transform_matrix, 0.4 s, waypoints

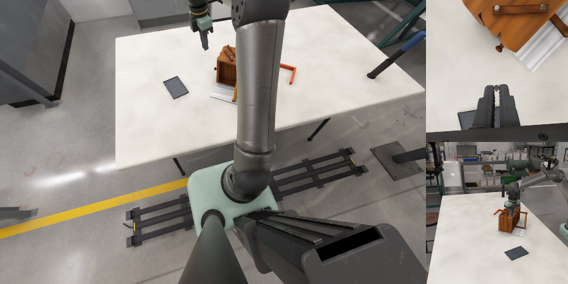R 629 -14 212, 0 -11 -99, -98 -20 3, 6. Base. Camera -11 134 623, 39 -11 -91, -28 -96 0
matrix: 0.201 -0.980 -0.005 0.629 -0.973 -0.199 -0.113 -0.014 0.110 0.028 -0.994 0.212; gripper: 0.006
base: 0.000 0.000 0.000

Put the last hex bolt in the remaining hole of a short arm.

matrix: 0.154 -0.986 0.057 0.593 -0.810 -0.159 -0.564 -0.135 0.566 0.041 -0.823 0.225; gripper: 0.000
